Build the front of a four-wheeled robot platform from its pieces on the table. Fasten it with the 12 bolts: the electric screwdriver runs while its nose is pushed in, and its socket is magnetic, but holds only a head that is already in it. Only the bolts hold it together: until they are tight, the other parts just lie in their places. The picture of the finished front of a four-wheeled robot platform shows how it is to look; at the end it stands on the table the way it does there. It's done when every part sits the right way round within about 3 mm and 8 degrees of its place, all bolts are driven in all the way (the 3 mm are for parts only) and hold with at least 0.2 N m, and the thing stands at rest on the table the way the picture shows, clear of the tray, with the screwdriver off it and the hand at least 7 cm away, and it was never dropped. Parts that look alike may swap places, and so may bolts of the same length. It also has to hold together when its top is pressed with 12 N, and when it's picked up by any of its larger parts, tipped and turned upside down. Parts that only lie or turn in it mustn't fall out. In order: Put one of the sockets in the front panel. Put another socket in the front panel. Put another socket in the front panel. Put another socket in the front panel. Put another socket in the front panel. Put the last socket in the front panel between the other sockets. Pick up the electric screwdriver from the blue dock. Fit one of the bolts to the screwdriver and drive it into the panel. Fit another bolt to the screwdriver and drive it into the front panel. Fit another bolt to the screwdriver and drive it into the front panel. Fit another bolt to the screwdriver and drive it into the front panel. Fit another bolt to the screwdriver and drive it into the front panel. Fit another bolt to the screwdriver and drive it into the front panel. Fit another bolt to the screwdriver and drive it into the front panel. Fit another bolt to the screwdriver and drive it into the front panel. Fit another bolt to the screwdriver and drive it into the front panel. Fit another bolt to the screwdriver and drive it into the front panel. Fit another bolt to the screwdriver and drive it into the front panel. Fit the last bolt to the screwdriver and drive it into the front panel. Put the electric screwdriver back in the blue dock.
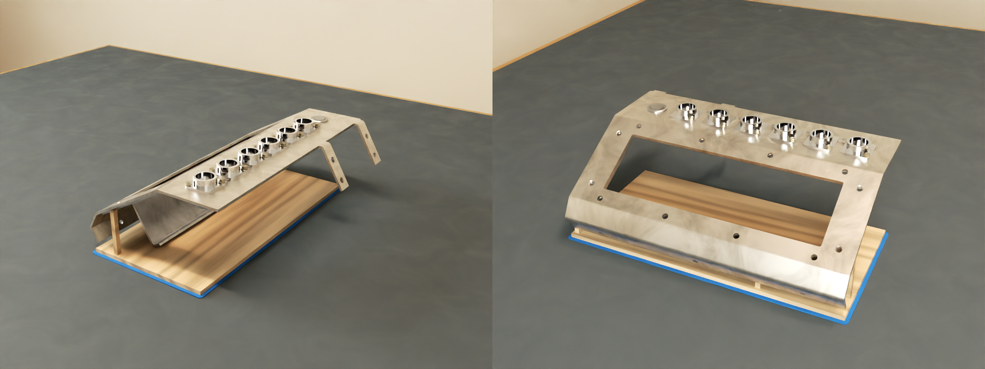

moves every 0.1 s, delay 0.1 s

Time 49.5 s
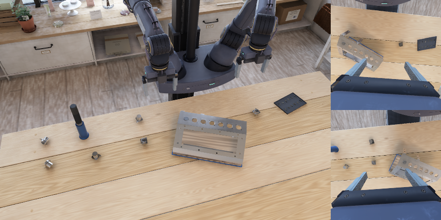C549 R498702455500600501597500524110e475632529 L592693470500600500597500524110e616633545

R500499501 L500499501
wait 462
B500499500
B500492500
B500481500
B500469500
B500458500
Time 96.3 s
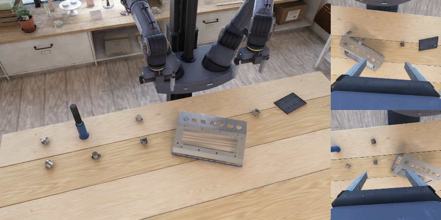C549 R494702454500600501597500524110e471632528 L588693469500600500597500524110e613633544

B500449500
B500442500
B500437500
B500436500
B500436500
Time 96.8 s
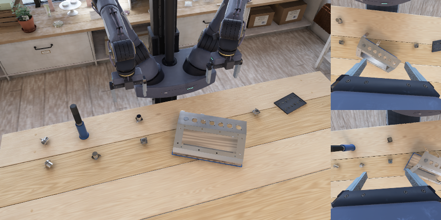C549 R464702447500600501597500524110e444632521 L558693462500600500597500524110e585633537

B500436500
B500442500
B500446500
B500456500
L502500502 B500467500
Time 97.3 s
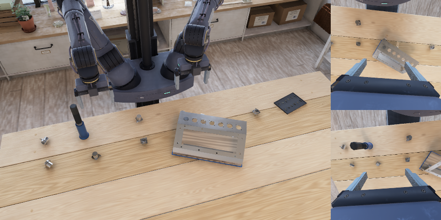C549 R433702439500600501597499524110e412632513 L527693454501600500597499524110e554633529

B500478500
B500490500
hold
hold
hold
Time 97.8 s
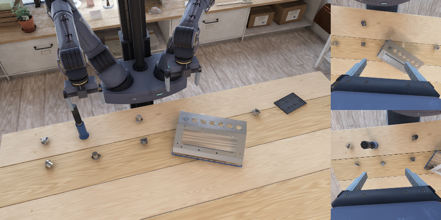C549 R426702437500600501597500524110e402632511 L520693452500600500597500524110e544633527

hold
hold
hold
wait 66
R500498501 L500498501
R500492501 L500491501
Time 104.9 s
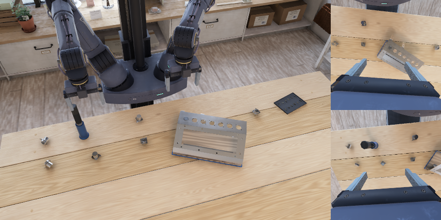C549 R426702437500600501597500524110e402632511 L520693452500600500597500524110e544633527

R498486500 L502484502
R488488498500498500500 L514486506
R476497494500496500500 L528494510500499500500
R467512491499493499500 L539506513500498500500
R462525490499490498460 L545517515500497500460
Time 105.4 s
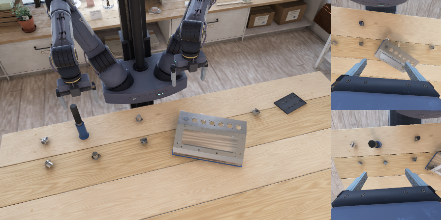C549 R419699435500600501596499528110e402632511 L528689455500600500597500525110e546633530

R461531490498488498460 L545524515500497500460
R461533489497486497460 L544526515500496500460
R462535489495485495500 L543527515500496500500
R463536491494485493500 L543527514500496500460
R464535492493485491460 L543528514500496500460
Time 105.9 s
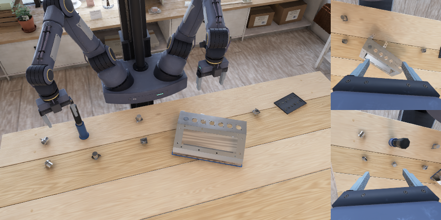C549 R398717429508600496586495551089e401634506 L552702461500600500595500531086e551633538

R463534492491485490460 L544530514500496499460
R465532493489485490468 L543530514500496499468
R466533494488486489500 L543530515500496500500
R467534492487486488500 L543530515500496500500
R469533490486487487500 L542528515500496500500
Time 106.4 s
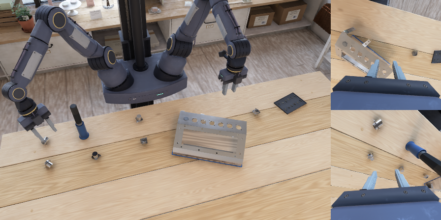C549 R378736425530594483567491573044e395640495 L576719468499600501592500538038e555634539

R470535490486489487500 L544528517500495500500
R473536492486491488500 L544529517500495500500
R479534492488492491500 L543529515499496499500
R484532491490494493500 L543530515499497499500
R493526491494497495500 L541531514500497500500
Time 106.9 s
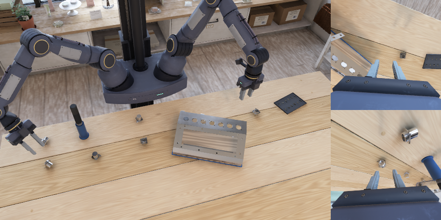C549 R364755420553580470551498586038e377658483 L600735476500600501589500546038e561638533

R501521494497499498500 L538532513500497500500
R506515495 L533531511500497500500
R507510497 L528528509
R505505499500500500500 L520527506500499499500
L512524504
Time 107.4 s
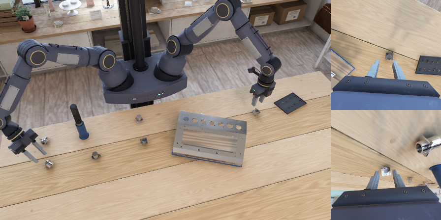C549 R365765417556577468550500587038e372668479 L618752481499600501587500549038e571647524

L506518502
L502513501
L500507501
hold
hold
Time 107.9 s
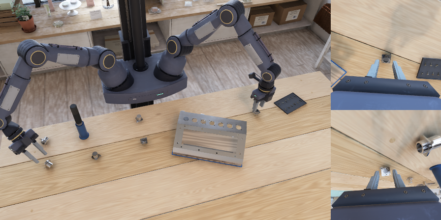C549 R365765417556576468550500587038e372668478 L620760481500600501587500550038e575651521

hold
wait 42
R502501500
R503504499
R505507498
R506509497
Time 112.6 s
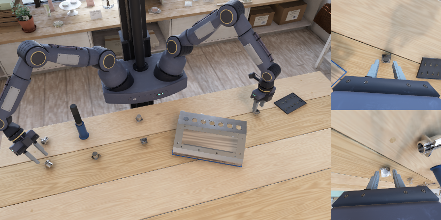C549 R366766416556576468550500587038e372668478 L620759481500600501587500550038e575651521

R506509497
R505508497
R504505498
R503503499
R502502500
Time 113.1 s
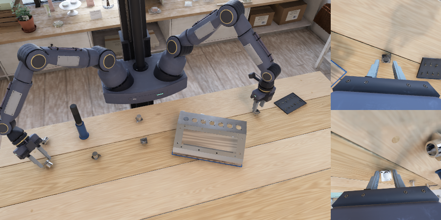C549 R368770414556576468550500587038e372671476 L620759481500600501587500550038e575651521

hold
hold
R500499501500500501462
hold
R500499501500500500500
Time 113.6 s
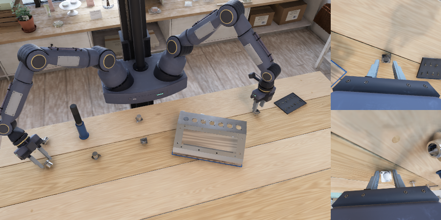C549 R369771414555577468550501587038e372671476 L620759481500600501587500550038e575651521

hold
hold
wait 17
R500496501
R500488501
R503478502
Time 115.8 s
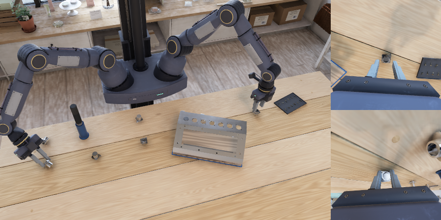C549 R369771414555577468550500587024e372670476 L620760481500600501587500550038e575651521

R509469502502500500500
R518465504505501501500
R531468508509502502500
R541473511512503503500
R546480513514504504500
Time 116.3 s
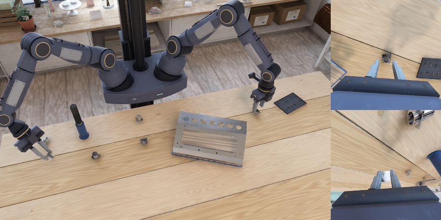C549 R376756416553580473552495586024e380658480 L620759481500600501587500550038e575651521

R548485513515505504500e531477505
R549488513516505504500
R548490513516506505500
R548491514516507506500
R549491515515508506500
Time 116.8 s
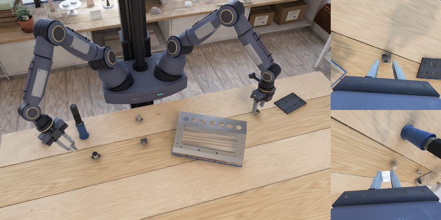C549 R403748422545589492561476576024e396646483 L620760481500600501587500550038e575651521

R551491514515508506500
R553491514516509507500
R553492514516510508500
R550492515514511508500
R550491515513511508500e531498494
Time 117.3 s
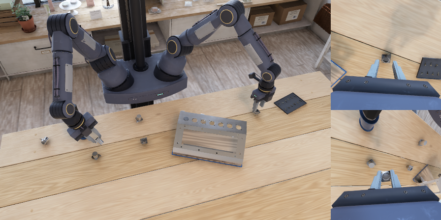C549 R431744428533593513575465556024e409641483 L620760481500600501587500550038e575651521

R550491514513511508500
R550491513512511508500
R550491513511512508500
R550491513510512508500
R551492515509512509500
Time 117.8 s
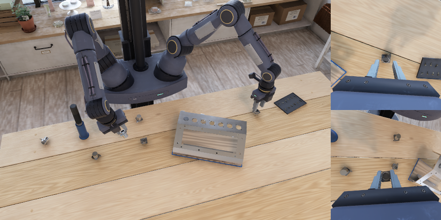C549 R458739435523593529590468531024e426641480 L620760481500600501587500550038e575651521

R551493516508512509500
R550493516507512508500
R549492515506512507500e535507501
R549491515506512507500
R549491514505511507500
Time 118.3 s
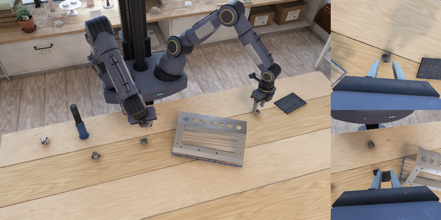C549 R486736442516591539598481506024e444643479 L620760481500600501587500550038e575651521

R550490514504511507500
R551490514503511506500
R551491514503510505500
R550493515502509504500
R547496515502508504500
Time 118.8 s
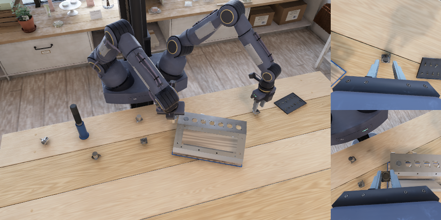C549 R514731449512589543599494485024e462649481 L620760481500600501587500550038e575651521

R542500513501507503500
R535505510501506502500
R526510507500504501500
R516514504500502500500
R507513502
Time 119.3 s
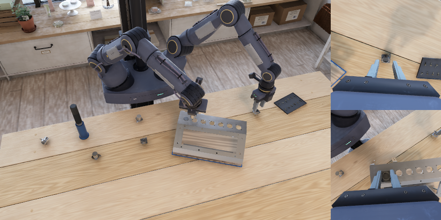C549 R536733454512589544596501473024e475658481 L620760481500600501587500550038e575651521

R501511501
hold
hold
R499499500
hold
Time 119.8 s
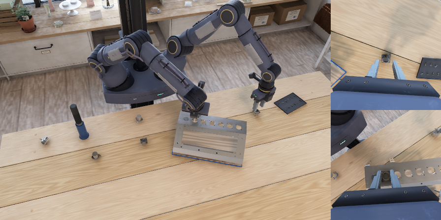C549 R538737455513589544596500473024e476661481 L620760481500600501587500550038e575651521

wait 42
R498499501
R498500502
R498501502
hold
R499501501
R499502501
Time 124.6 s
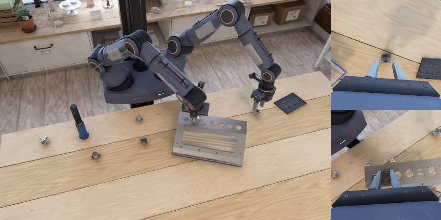C549 R538738455513589544596500473024e476661481 L620760481500600501587500550038e575651521

R498503502
R498501502501500500500
R499499501503500499500
R499499500505500498500
R499500500507500498500
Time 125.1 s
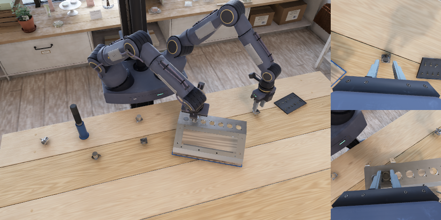C549 R538739455513588546596500473024e477661480 L620760481500600501587500550038e575651521

R499499500508500497500
R499499499509500497500
R499499499508500498500
R499499500505500498500
R499500500
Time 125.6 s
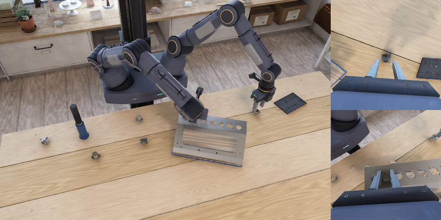C549 R537739454516580558596500473024e475667473 L620760481500600501587500550038e575651521

R499501501
R499502501
R499503500
R499504500
R499505500
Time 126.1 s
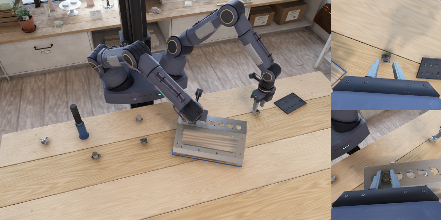C549 R537740454517579559596500473024e475668472 L620760481500600501587500550038e575651521

R499504500
R499503500e504503502
R499503501
R499503501
R499502501
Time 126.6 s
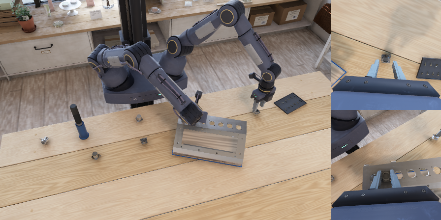C549 R537743454517579559596499473024e476669473 L620760481500600501587500550038e575651521

R499501501
R499501501
hold
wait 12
R499501501500500500514
R499501501500500500505
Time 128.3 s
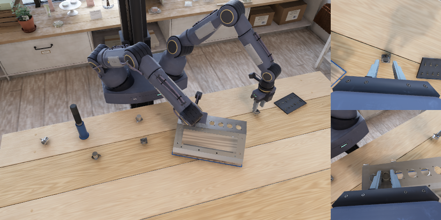C549 R537744454517579559596500473024e476669473 L620760481500600501587500550038e575651521

hold
hold
R499499501
R499497500
R499497500
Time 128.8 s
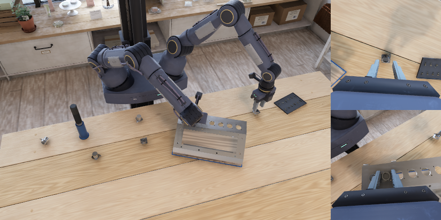C549 R537744454517579559596500473031e477669472 L620760481500600501587500550038e575651521

hold
hold
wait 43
R498493499 L499501501
R496484497 L499504501
R486479493 L499508501499500500500
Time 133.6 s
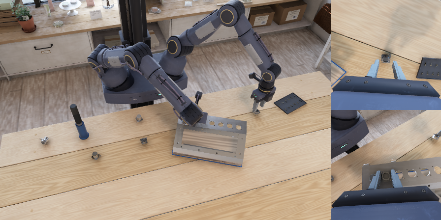C549 R537743454517579559596500473029e476669472 L620760481500600501587500550038e575651521

R472480491 L499510501
R458487491499501500500 L499510501
R450494492499501500509 L499509501
R447499493 L499507501
R446503493 L499505501
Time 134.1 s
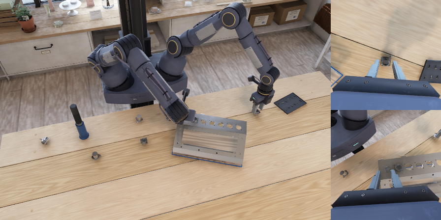C549 R521735450518579558596499472029e466659473 L620765482499600500587500550038e577654519

R445505493500500501500
R444506493499500501500 L499500501500499500462
R445505493e478490500
R446505493
R446505493499500501500
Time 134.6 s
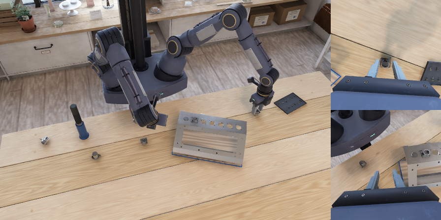C549 R492738446518580558596499471038e451651473 L620767482499600500586500550038e578655519

R444506493
R445506494
R444506494 L499499500
R446506494499500501500
R445506493499501501500
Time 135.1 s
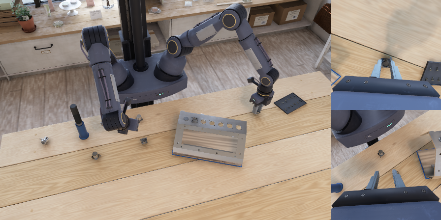C549 R463741443518580557596499471038e437648472 L620767482499600500586500550024e578655519

R445507492
R445507492
R445506493499500501500
R446505494e484505493
R448505493
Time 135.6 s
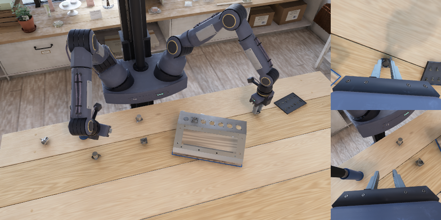C549 R433745439518581556595500470038e425649469 L620767482499600500586500550024e578655519

R448506493499500500500
R447506493
R445507493499501501500
R446507494
R445506495
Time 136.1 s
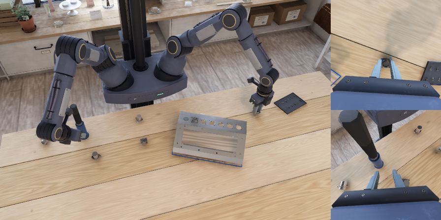C549 R404748436518582554595500469038e415655464 L620767482499600500586500550024e578655519

R445506495499500500500
R447507494
R449508494499500501500
R450509495
R454511497
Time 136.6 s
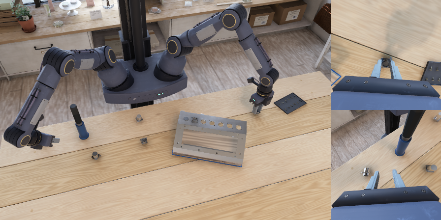C549 R375752433518583553595500469038e402665459 L620767482499600500586500550024e578655519

R459514500
R471516504499500500500e487521495
R481518508
R492517510
R499512509
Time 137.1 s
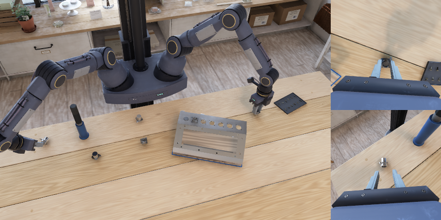C549 R356760434518583553595500469038e393677456 L620767482500600500586500550024e578655519

R501507506
hold
L500499501
hold
hold
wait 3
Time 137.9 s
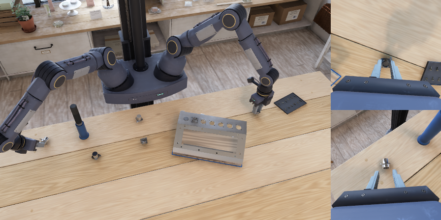C549 R356764436517583553595500469038e392678456 L620767482500600500586500550024e578655519

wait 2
L500496501
L500488501
L498479499
L496469495500497499500
L491463489499493498500
L483461480499487497500
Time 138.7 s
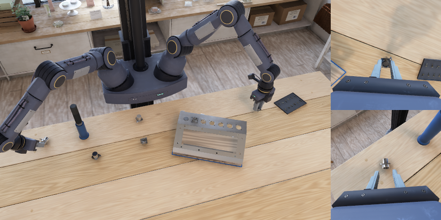C549 R356764436517583553595500469038e392677456 L619759481500600500586500552024e575651521

L476465473499482496500
L471469467498478495500
L470474465498477495500
L470477463497476495500
L469479461496475495500
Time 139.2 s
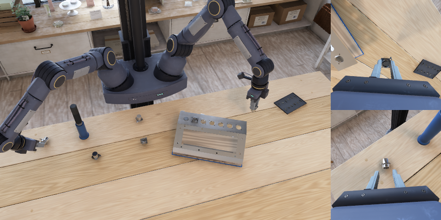C549 R356764436517583553595500469038e392677456 L606741466508600498564496577024e562642521

L470483463496477496500
L471487466496481496500
L474491469497484497500
L478497474497488498500
L483505481498493499500
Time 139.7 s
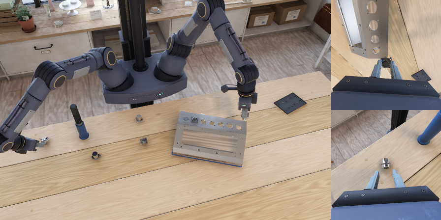C549 R356764436517583553595500469038e392677456 L590733446517598497529498596024e550641512

L489511488
R501499501 L495512495
L499510500
L500505502
hold
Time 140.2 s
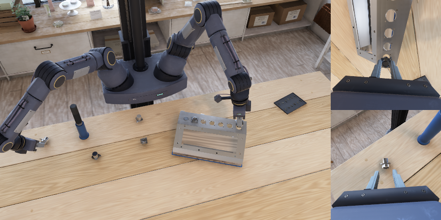C549 R356764436518583553595500469038e392677456 L585738440518598496523499597024e548643507

hold
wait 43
L500500501500500499500
L500502501
L500502502501500499500
L501502502
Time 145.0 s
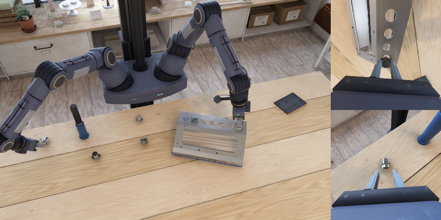C549 R356764436518583553595500469038e392677456 L584739440519598496523499597024e547644506

L501502501501500500500
L501503501
L500502501
L499501502500500501500
L499500502500500504500
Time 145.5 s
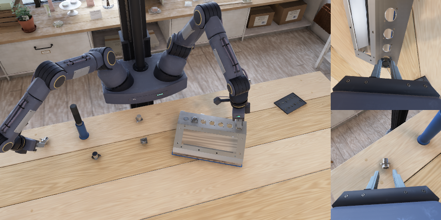C549 R356764436518583553595500469038e392677456 L585740440519598498523497597024e547644505

L500500501501500506500
L501500501502500507500
L501500501502500508500
L502500501502500508500
L501500501501500507500
